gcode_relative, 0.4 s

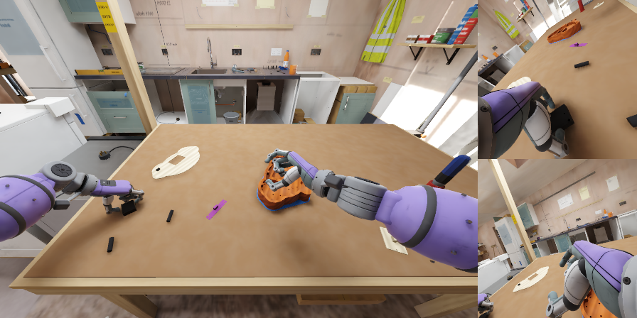R 544 -78 953, 21 85 -49, 95 -7 29, 36, tips 15 12 111, 15 82 113, 6 44 74, -10 40 66. L 561 402 767, 0 0 -100, -59 80 0, 29, tips 16 -16 107, 16 -78 108, 6 -43 74, -10 -40 66. Base. Head 0 37. Camera 191 0 1262, 80 0 -60, 0 -100 0

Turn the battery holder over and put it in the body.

T1 G91 G1 X0.0 Y0.0 Z0.0 A0.0 B0.0 C0.0 S36.2
T2 G91 G1 X0.0 Y-0.2 Z-5.8 A0.0 B0.0 C0.0 S23.8
T2 M100 (thumb) 0.6 -5.2 -1.1
T2 M100 (index) 0.8 4.6 -0.2
